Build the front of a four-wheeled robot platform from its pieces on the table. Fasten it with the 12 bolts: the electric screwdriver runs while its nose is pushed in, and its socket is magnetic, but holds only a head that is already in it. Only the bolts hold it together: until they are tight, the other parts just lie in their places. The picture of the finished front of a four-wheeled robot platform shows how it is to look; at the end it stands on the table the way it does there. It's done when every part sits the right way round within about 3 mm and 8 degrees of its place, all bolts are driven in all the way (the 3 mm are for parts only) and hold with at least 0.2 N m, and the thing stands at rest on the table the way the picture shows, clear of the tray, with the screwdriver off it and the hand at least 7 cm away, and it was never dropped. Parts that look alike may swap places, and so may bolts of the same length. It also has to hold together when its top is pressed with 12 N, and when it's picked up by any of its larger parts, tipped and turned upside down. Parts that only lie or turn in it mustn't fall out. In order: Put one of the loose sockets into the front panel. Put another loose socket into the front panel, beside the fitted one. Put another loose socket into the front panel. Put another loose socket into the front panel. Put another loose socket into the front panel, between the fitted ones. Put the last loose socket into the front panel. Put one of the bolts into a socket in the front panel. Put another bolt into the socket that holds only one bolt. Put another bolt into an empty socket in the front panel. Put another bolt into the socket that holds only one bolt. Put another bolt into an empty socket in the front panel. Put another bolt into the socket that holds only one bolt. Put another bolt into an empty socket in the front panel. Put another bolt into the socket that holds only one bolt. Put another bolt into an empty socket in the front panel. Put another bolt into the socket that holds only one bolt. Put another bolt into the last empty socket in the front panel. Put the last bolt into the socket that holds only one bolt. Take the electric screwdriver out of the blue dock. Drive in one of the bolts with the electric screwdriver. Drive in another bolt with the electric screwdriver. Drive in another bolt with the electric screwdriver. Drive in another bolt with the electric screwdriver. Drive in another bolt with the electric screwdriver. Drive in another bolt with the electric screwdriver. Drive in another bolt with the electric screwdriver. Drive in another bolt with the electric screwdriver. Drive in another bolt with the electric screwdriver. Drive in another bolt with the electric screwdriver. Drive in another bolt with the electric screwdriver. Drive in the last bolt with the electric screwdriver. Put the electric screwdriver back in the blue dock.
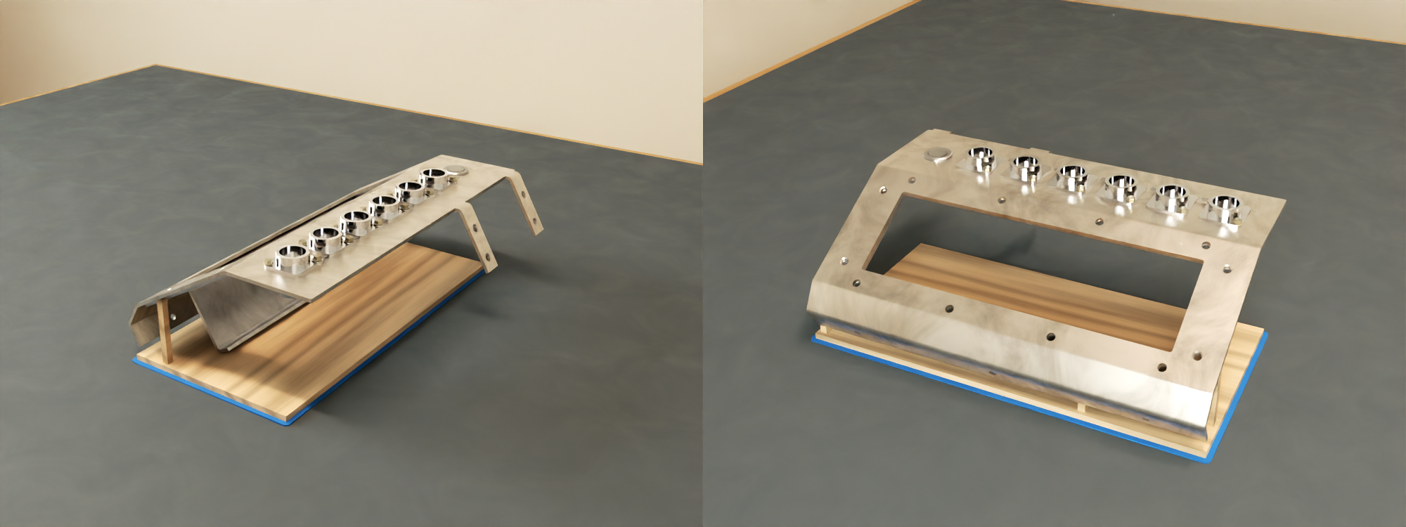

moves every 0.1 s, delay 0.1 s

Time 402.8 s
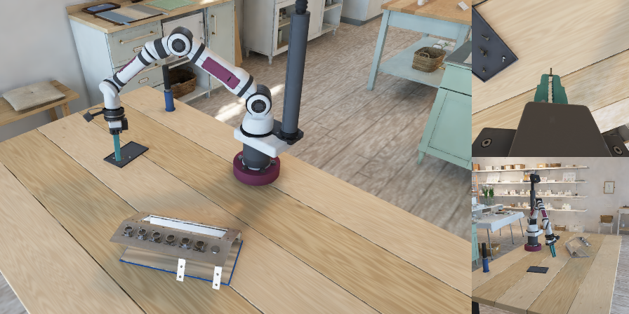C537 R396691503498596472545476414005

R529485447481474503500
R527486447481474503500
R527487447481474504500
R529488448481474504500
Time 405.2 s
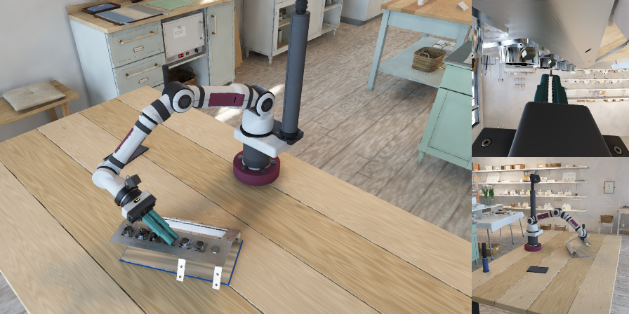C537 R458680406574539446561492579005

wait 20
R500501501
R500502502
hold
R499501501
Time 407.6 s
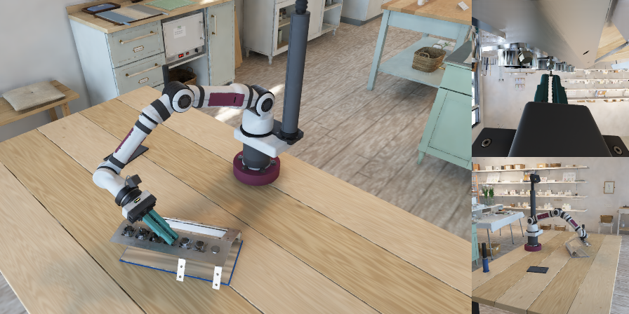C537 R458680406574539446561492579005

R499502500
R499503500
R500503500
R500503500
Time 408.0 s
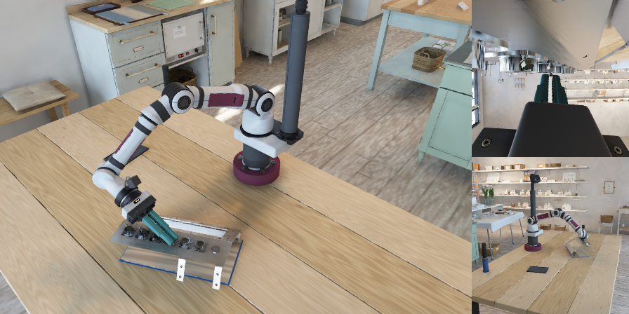C537 R458681406575539446561492579005

R500503500
hold
hold
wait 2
R500500500500500500514
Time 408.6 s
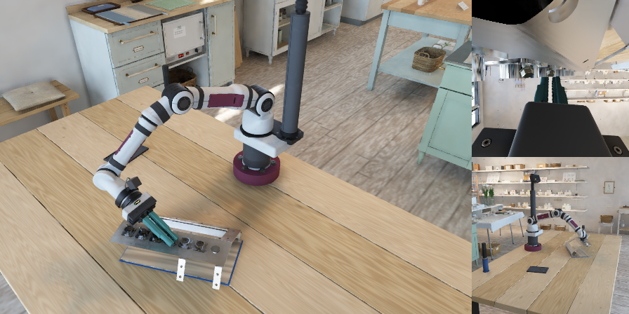C537 R458682406574539446561492579005

R500500500500500500505
hold
hold
hold
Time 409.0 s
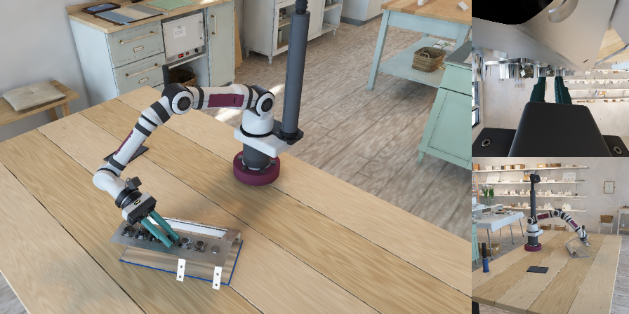C537 R458682406574539446561492579010

hold
hold
hold
hold
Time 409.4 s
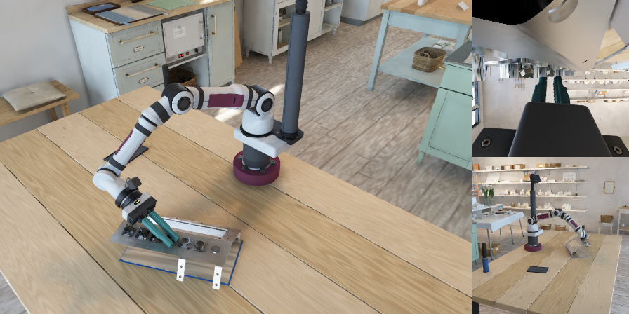C537 R458682406574539446561492579010

hold
hold
hold
hold
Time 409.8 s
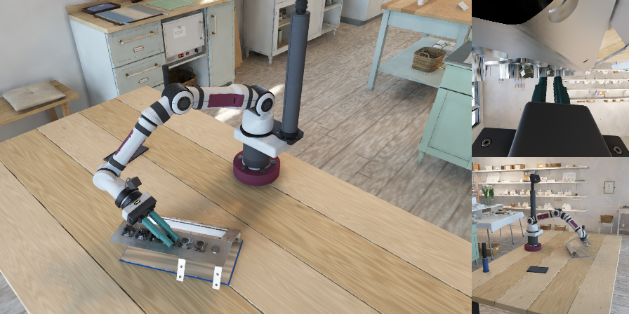C537 R458682406574539446561492579010

hold
hold
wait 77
R498494502
R494485506
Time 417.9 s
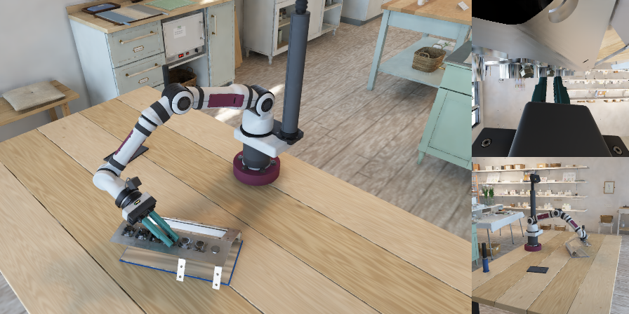C537 R458682406574539446561492579010

R488482517502503500500
R482486530505506499500
R476494541509511498500
R471500547513517497500
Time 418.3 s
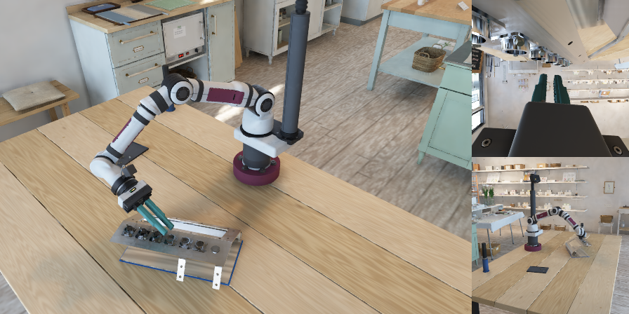C537 R452676415571541443566488574010

R469504549515522497500
R469506549517524497500
R469507548518524496500
R467508549518524496500
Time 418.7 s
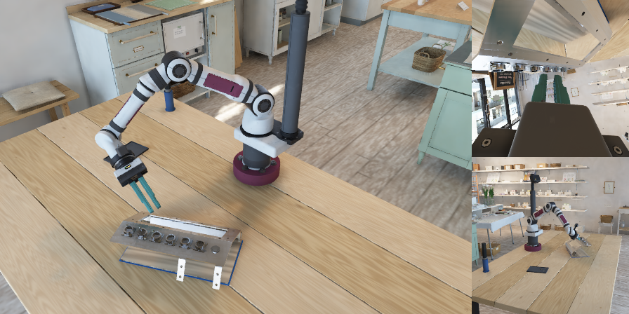C537 R439677435553552433584472545010

R467509549518524496500
R469510549518524496500
R469509550518524496500
R468507550518524497500
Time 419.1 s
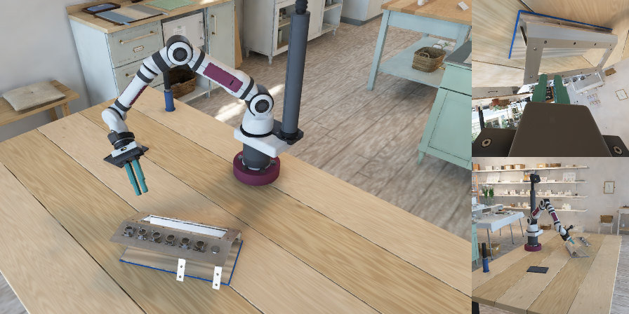C537 R426681455534565432591459506010

R469507549519524497500
R472508549519524497500
R472509550518525497500
R472511551518525496500
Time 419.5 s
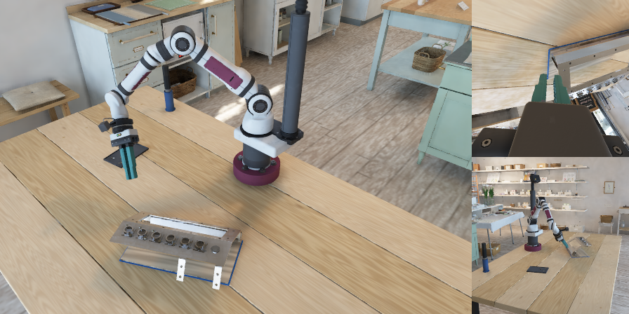C537 R413684475516580442584458465010

R471511553518525496500
R471510554519525497500
R471511555519525497500
R472514553519525497500
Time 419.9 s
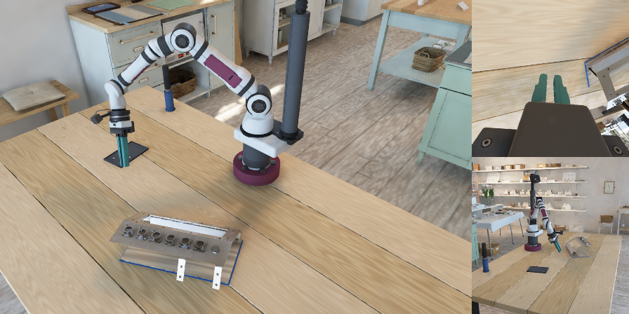C537 R402688497504592460563467430010

R474516554519525497500
R476516555519525497500
R477517554517523497500
R477520550515521498500
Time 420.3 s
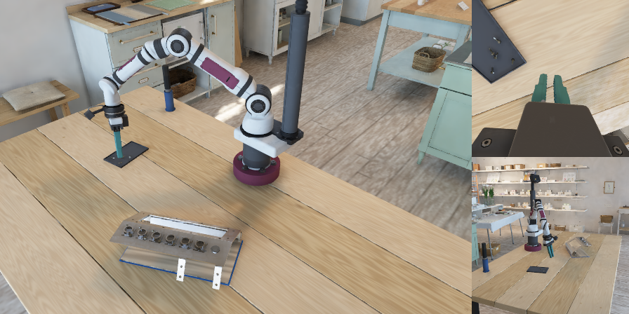C537 R391694519500599483533484407010

R480524543513516499500
R485527533509510500500
R491526522505506500500
R495522511
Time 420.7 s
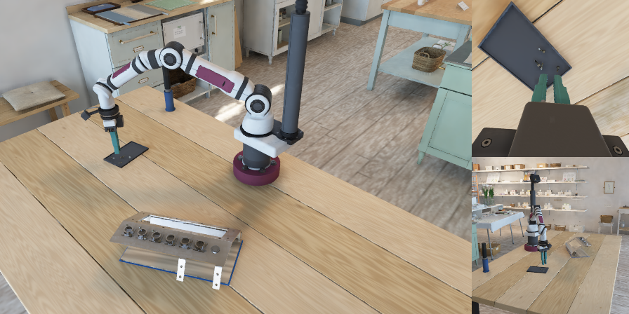C537 R384704535500600497514497401010

R497516504502501501500
R499508501
hold
hold
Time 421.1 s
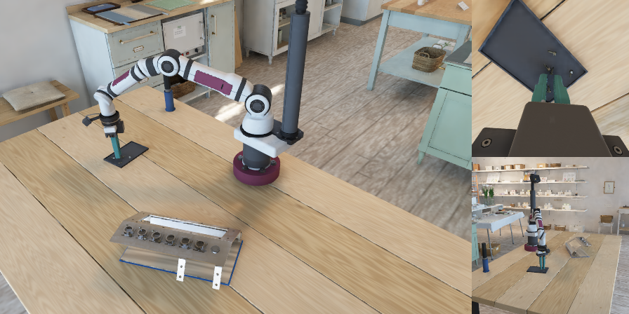C537 R383710537500600499512499401010

hold
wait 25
R500501500
R500502500
R500503500500499500500
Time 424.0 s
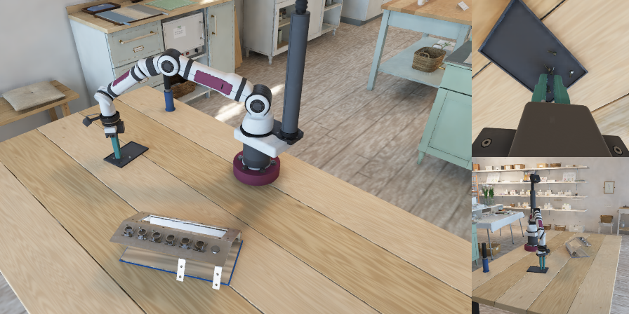C537 R383710537500600499512499401010

R500503500
R500502499
R500501498
R500500497
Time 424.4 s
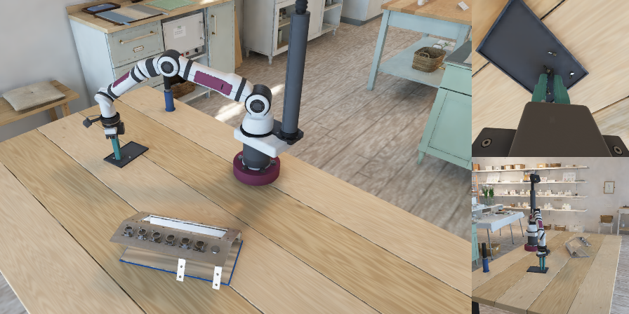C537 R383711536500600499513499401010

hold
R500500498
R500501499
R500502499
